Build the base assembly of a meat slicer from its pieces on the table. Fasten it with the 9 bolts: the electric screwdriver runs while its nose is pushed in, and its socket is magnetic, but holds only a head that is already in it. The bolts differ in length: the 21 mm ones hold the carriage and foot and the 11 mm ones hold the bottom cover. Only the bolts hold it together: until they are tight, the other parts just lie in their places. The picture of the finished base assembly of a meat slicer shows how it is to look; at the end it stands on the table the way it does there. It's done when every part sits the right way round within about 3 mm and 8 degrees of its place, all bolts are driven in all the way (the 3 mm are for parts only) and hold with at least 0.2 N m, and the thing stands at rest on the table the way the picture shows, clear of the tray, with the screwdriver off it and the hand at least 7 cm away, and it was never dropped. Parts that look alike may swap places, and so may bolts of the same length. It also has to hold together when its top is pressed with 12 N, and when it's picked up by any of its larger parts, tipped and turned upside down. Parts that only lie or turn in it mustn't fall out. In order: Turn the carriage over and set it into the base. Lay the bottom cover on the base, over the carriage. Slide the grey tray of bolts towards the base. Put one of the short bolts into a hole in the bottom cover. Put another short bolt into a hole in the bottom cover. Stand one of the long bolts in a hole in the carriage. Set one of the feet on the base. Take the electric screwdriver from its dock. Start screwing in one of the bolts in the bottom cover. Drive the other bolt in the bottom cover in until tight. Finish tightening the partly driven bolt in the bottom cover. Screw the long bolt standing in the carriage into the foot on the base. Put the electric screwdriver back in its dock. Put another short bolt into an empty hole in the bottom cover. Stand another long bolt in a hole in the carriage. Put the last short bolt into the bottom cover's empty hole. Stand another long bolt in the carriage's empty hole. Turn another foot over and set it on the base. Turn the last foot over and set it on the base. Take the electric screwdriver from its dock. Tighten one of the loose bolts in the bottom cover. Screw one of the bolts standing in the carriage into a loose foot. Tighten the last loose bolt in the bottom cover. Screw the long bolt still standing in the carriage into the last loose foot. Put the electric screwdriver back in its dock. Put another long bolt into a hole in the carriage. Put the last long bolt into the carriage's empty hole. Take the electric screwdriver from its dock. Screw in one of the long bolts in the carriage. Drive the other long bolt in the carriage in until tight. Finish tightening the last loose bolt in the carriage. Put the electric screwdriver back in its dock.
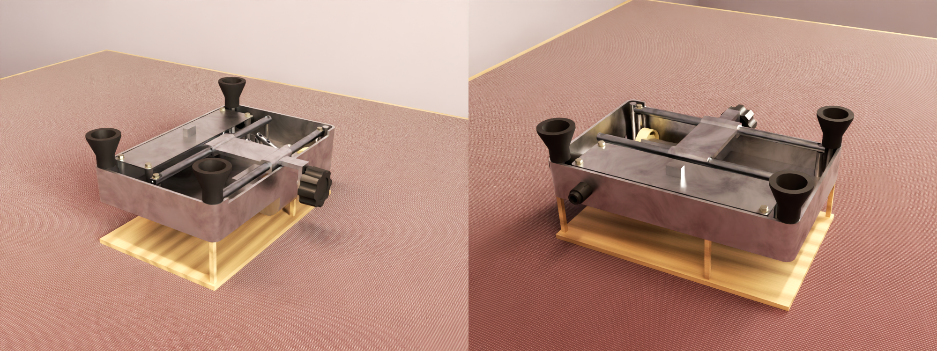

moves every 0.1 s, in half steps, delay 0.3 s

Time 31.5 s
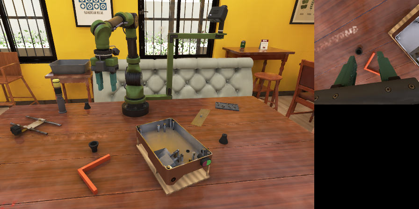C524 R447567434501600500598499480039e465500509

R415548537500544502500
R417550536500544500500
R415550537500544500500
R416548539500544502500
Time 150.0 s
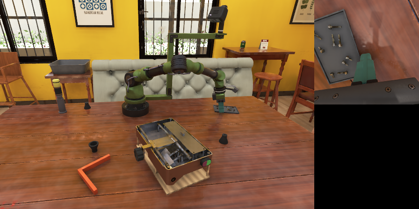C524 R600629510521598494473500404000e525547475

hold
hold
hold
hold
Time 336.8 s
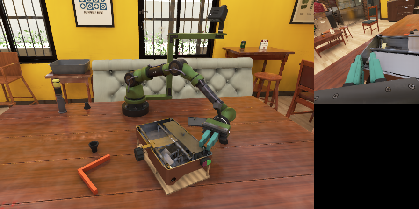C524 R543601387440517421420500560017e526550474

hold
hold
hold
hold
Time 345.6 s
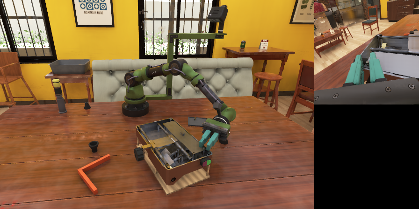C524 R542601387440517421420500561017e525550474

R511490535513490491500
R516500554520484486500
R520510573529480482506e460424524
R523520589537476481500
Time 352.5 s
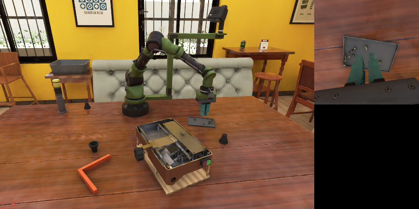C524 R565619478501600496402500481013e498522472

R502528489489500498500
R501522496
R500514498498500500500
R500508500
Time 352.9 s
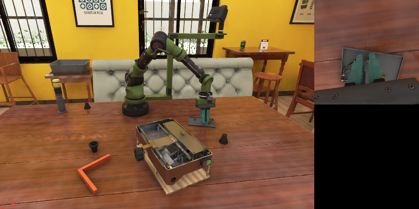C524 R566626473504598480402500482013e503522475

hold
hold
R500500500500500500487
hold
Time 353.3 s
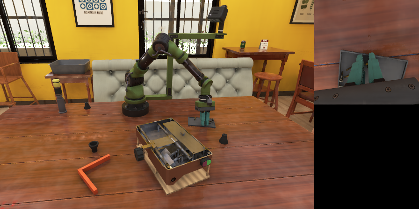C524 R566630473504597478402500482013e505524476

hold
hold
hold
hold
hold
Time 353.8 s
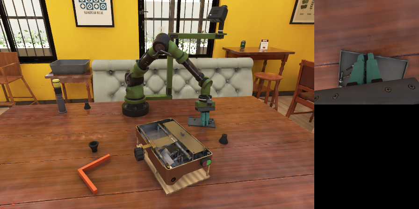C524 R566630473504597478402500482008e505524476

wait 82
Re503492514
Re507488523
R500496500
R500488500
R504480497498494498500
R509472494493484495500
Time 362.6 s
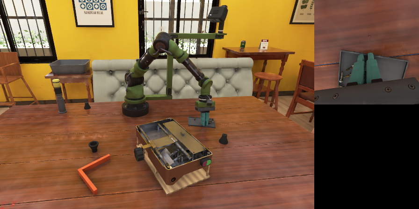C524 R566630473504597478402500482008e506522478

R517466491488470492500
R524464485484458489500
R531464482481446483500
R535464483480436479500
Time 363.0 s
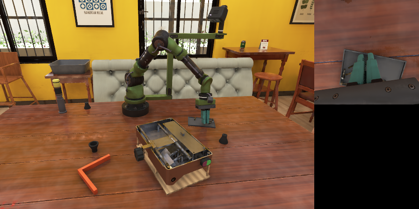C524 R567626472507597476403501476008e504520480

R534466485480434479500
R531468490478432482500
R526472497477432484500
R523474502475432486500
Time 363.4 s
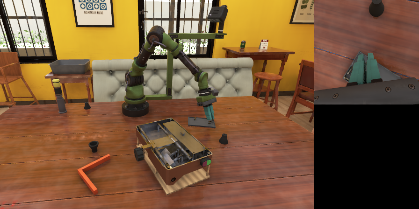C524 R573618468529591469421505439008e497515481

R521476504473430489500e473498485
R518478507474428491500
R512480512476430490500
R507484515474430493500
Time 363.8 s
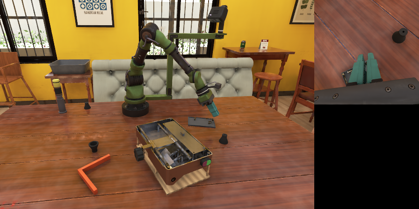C524 R579611467555580476462498407009e490513481

R499488516473430495500
R495490515473432497500
R492492514475434497500
R489494516477434496500
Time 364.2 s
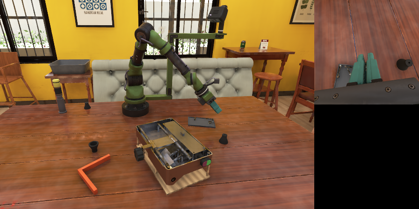C524 R582607470568573495515479403008e485512478

R482500514477434498500
R480502512478436500500
R476504511478438502500
R471506508478440504500
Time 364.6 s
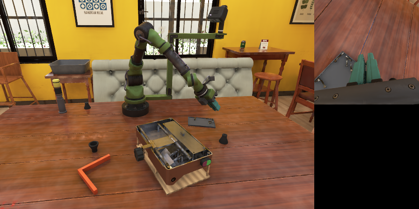C524 R580605473567572516559461429008e485512479

R469506506480440504500
R466508504480440504500
R461508499481438506500
R458508496483436507500
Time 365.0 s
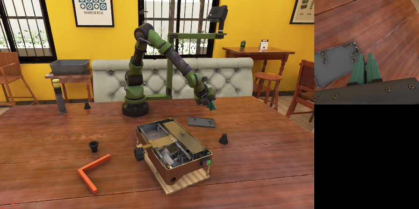C524 R574606476554577533584453473008e486513477

R454510493484436511500
R449510487483434516500
R446510482483432518500
R443508476485430517500
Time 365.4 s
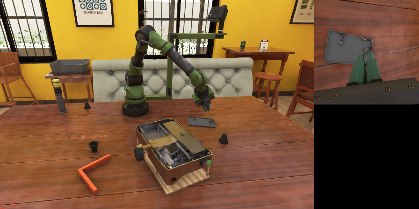C524 R566608476532585543587456521008e487515475

R439504469486428521500
R438502461487430527500
R436496455488430533500
R435490449487432537500
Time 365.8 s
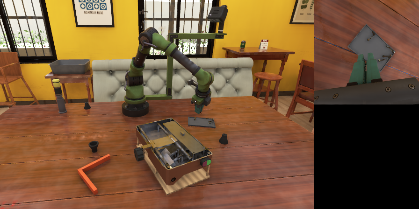C524 R553609472500592540568471568008e491518473

R436484445488436541500
R440480442488440545500
R444474440487444551500
R445466437486450556500
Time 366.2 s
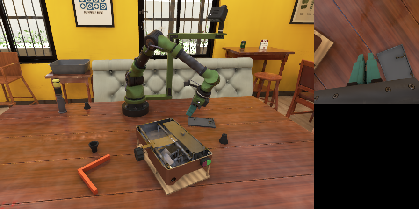C524 R539608462461590521527490596008e497520474

R449464438485456558500
R454466442485462560500
R464472450486472554500
R474480462488480541500
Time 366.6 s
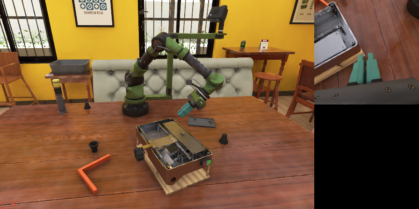C524 R526602449428569490487501599008e506522478

R485492476491488528500
R491502487495494515500
R497504494497496505500
hold
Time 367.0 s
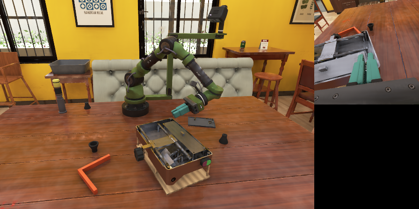C524 R518596438412535467465501594008e514527482

hold
hold
hold
hold
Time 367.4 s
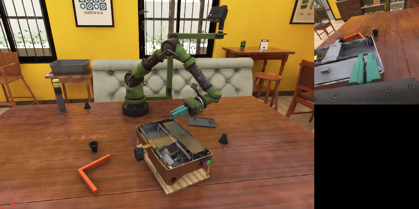C524 R517597436411528463462501592008e516528483

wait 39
R500504498
R500508498
R500508498
R502508498
R502508500
R500508500
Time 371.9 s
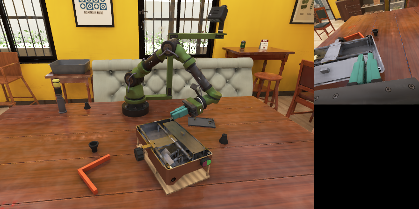C524 R517597436411528463462501592008e517529482

R500506500
R500506500
R500506500
hold
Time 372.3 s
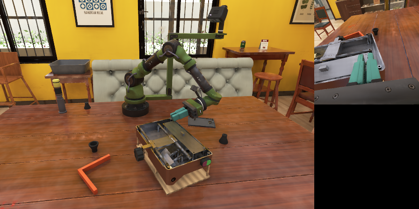C524 R517599436411528463462501592008e517530482

R498506500
R496506501500500502500
R500506502496500511500
R505502503492500522500
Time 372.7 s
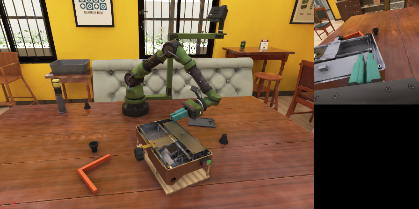C524 R517600436411527463462501592008e517530481

R507500503490500524500
R507500503492500520500
R504500501494500511500
hold
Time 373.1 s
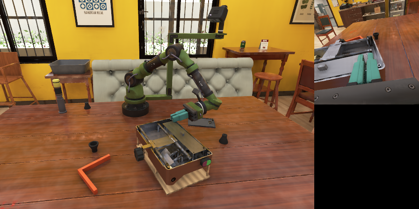C524 R517600436409516462462500592008e521534483

hold
hold
hold
hold
